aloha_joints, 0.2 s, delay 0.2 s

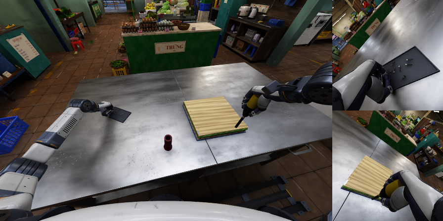R joints 68 88 -51 134 75 -78 47, 429 -332 270, 0 0 -100, 100 1 0, 27, tips 15 24 124, 24 66 125, 5 66 125, -10 43 56, -22 42 51. L joints 31 47 -28 78 58 -53 -9, 631 390 1, 4 -1 -100, -96 27 -4, 0, tips 19 -41 107, 19 -53 107, 7 -45 65, -10 -42 58, -22 -41 52. Torso joints 646. Base. Head 0 48. Camera 129 0 596, 67 0 -74, 0 -100 0
[0.542, 0.820, -0.481, 1.355, 1.009, -0.930, -0.149, 0.00, 0.019, -0.041, 0.107, 0.019, -0.053, 0.107, 0.007, -0.045, 0.065, -0.010, -0.042, 0.058, -0.022, -0.041, 0.052, 1.192, 1.530, -0.882, 2.346, 1.308, -1.355, 0.825, 0.28, 0.015, 0.024, 0.124, 0.024, 0.066, 0.125, 0.005, 0.066, 0.125, -0.010, 0.043, 0.056, -0.022, 0.042, 0.051, 0.646, 0.000, 0.000, 0.000, 0.001, 0.837]

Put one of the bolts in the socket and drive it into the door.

[0.544, 0.819, -0.482, 1.354, 1.009, -0.933, -0.149, 0.01, 0.019, -0.045, 0.104, 0.020, -0.049, 0.106, 0.007, -0.044, 0.065, -0.010, -0.042, 0.058, -0.021, -0.041, 0.053, 1.194, 1.529, -0.880, 2.346, 1.311, -1.359, 0.825, 0.12, 0.018, 0.053, 0.114, 0.022, 0.052, 0.121, 0.005, 0.054, 0.121, -0.010, 0.044, 0.056, -0.021, 0.041, 0.052, 0.646, 0.000, 0.000, 0.000, 0.000, 0.837]
